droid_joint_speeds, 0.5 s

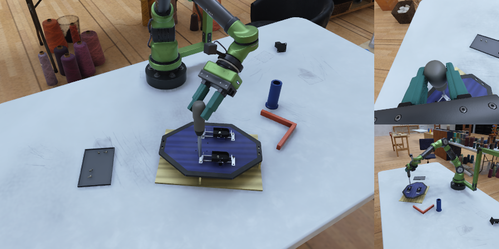R joints 25 29 39 92 -102 91 -95, 494 -142 244, 24 -77 -60, -96 -28 -3, 34. Camera 1015 -469 768, -64 36 -68, 49 87 -1

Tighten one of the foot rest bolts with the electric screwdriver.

[-0.01, 0.03, -0.01, 0.01, -0.02, -0.01, 0.04, 0.74]
